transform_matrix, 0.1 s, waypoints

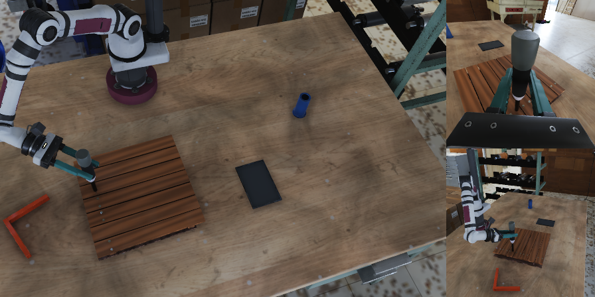R 392 -183 171, 55 77 -31, 81 -58 0, 29. Camera 1003 -117 1210, -47 24 -85, 32 94 8
matrix: 0.182 0.814 0.552 0.392 0.252 -0.581 0.774 -0.183 0.950 -0.002 -0.311 0.171; gripper: 0.029

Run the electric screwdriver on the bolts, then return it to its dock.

matrix: 0.184 0.815 0.550 0.391 0.252 -0.580 0.775 -0.183 0.950 -0.004 -0.312 0.171; gripper: 0.000
